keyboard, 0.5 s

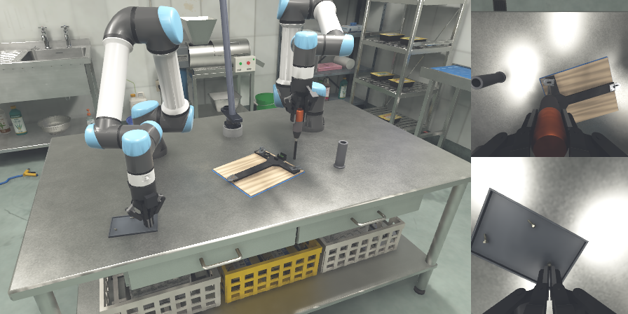R -275 672 821, 0 100 0, 77 0 64, 2. L 238 457 1167, 0 100 -1, -94 0 -34, 35. Camera 700, 0 48 88, 100 0 0

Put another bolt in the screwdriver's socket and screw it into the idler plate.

R> d1 r5 x2 L> r2 x35
